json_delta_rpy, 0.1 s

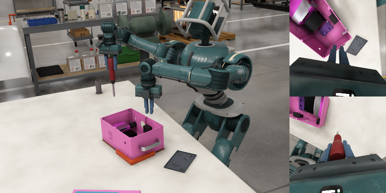R 419 -299 327, 2 1 -100, 49 -87 0, 34. L 474 59 208, 1 -1 -100, -54 84 -1, 10. Base. Camera 1348 1114 833, -58 -72 -38, -76 64 -5

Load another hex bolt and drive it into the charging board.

{"right": {"grip": 0.00}, "left": {"position": {"x": -6.4, "y": 20.8, "z": -8.5}, "rotation": {"roll": 0.0, "pitch": 0.0, "yaw": -6.0}, "grip": 0.08}}
